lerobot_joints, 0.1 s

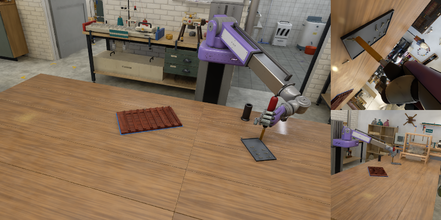R joints -38 72 231 -78 -91 13, 677 222 124, -6 -99 -9, 98 -4 -18, 0, tips 36 64 103, 19 31 74, 5 29 74, -9 26 68, -20 28 66. Torso joints 655. Base. Camera 1623 38 663, -83 -20 -52, -27 96 5
{"j1.pos": -38.4, "j2.pos": 72.4, "j3.pos": 231.1, "j4.pos": -78.2, "j5.pos": -91.1, "j6.pos": 12.9, "grip.pos": 0, "thumb_x.pos": 35.9, "thumb_y.pos": 64.0, "thumb_z.pos": 102.6, "index_x.pos": 19.1, "index_y.pos": 31.5, "index_z.pos": 73.5, "middle_x.pos": 5.1, "middle_y.pos": 28.9, "middle_z.pos": 74.0, "ring_x.pos": -8.6, "ring_y.pos": 26.4, "ring_z.pos": 68.2, "little_x.pos": -19.6, "little_y.pos": 27.8, "little_z.pos": 66.3, "t1.pos": 655.0, "forward.pos": 0.0, "left.pos": 0.0, "turn_left.pos": 0.0}

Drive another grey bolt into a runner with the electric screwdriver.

{"j1.pos": -38.7, "j2.pos": 72.6, "j3.pos": 224.0, "j4.pos": -77.9, "j5.pos": -91.3, "j6.pos": 12.7, "grip.pos": 0, "thumb_x.pos": 33.4, "thumb_y.pos": 66.1, "thumb_z.pos": 101.5, "index_x.pos": 19.9, "index_y.pos": 31.1, "index_z.pos": 69.7, "middle_x.pos": 5.1, "middle_y.pos": 28.9, "middle_z.pos": 73.9, "ring_x.pos": -8.7, "ring_y.pos": 26.1, "ring_z.pos": 66.9, "little_x.pos": -17.8, "little_y.pos": 28.8, "little_z.pos": 52.3, "t1.pos": 655.1, "forward.pos": -0.1, "left.pos": 0.2, "turn_left.pos": 0.0}
